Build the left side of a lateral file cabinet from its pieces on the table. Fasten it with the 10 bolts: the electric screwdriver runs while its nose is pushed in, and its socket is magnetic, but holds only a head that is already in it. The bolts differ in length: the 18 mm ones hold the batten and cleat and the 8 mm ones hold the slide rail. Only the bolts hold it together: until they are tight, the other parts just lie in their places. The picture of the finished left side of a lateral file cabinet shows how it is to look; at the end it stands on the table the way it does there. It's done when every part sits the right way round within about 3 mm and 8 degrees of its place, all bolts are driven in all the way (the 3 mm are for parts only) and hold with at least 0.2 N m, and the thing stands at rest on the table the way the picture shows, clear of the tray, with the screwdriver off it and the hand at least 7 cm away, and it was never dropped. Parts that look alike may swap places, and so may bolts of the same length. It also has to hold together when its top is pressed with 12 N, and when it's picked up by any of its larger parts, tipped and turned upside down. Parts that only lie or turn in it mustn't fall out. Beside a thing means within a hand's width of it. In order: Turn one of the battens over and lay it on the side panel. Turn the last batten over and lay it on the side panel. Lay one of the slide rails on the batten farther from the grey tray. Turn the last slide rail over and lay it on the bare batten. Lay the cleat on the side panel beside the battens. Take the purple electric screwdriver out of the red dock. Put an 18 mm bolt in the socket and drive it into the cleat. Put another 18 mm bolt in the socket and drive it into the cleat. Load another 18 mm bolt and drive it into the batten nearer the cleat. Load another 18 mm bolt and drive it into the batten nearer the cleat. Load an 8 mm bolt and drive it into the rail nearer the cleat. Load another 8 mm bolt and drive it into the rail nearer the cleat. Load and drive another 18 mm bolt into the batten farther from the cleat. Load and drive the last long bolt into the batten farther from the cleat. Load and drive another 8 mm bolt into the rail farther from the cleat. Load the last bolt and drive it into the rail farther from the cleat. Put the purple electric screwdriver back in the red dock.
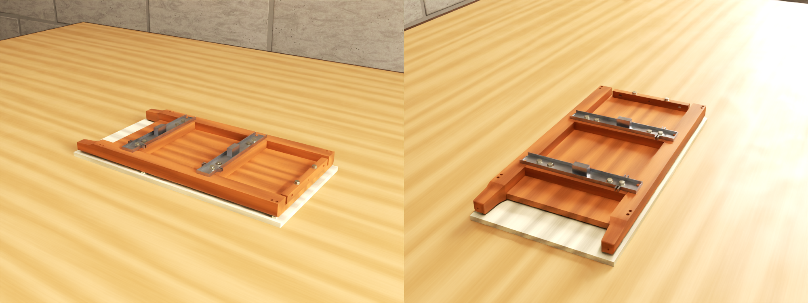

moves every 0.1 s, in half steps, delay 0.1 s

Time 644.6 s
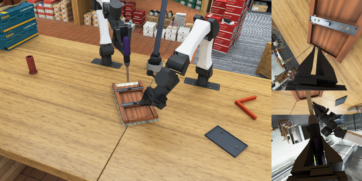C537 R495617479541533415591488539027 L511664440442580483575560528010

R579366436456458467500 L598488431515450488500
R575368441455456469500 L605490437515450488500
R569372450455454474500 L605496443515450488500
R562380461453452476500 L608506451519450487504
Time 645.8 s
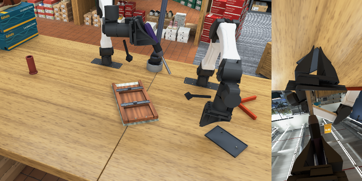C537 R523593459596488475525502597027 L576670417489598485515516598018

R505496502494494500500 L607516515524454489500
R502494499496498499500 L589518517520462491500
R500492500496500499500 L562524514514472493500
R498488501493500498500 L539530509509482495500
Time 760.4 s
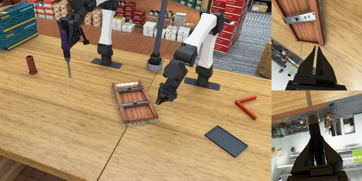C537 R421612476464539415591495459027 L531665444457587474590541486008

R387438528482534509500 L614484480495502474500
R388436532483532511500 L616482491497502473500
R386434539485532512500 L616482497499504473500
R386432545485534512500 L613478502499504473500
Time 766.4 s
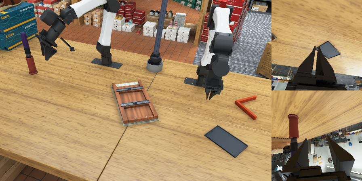C537 R382649517439568460552498415058 L585657446495598478598501480008

R605530448529462468500
R610524458532460470500
R613518470535460473500
R606510481534464475500
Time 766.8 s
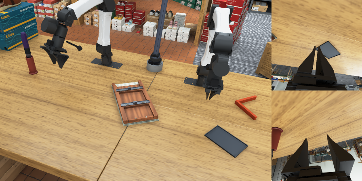C537 R403655506466586463573499431058 L585657446495598478598501480008

R592504490529468479500
R569502497524474485500
R549502500520480491500
R530502500513488493500
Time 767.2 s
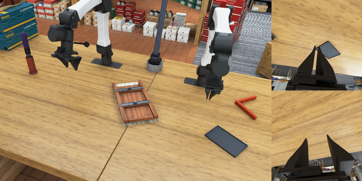C537 R421656503486596476586500449058 L585657446495598478598501480008

hold
hold
hold
hold
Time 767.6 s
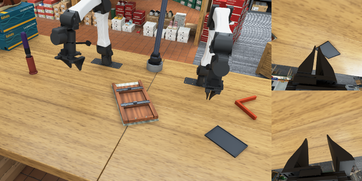C537 R425657504490598481588500453058 L585657446495598478598501480008

hold
hold
hold
hold
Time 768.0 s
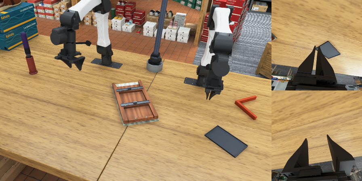C537 R425657504490598481588500453058 L585657446495598478598501480008

hold
hold
hold
hold
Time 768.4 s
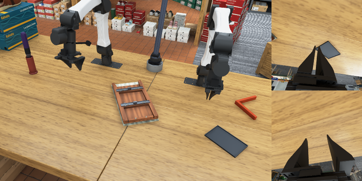C537 R425657504490598481588500453058 L585657446495598478598501480008

done
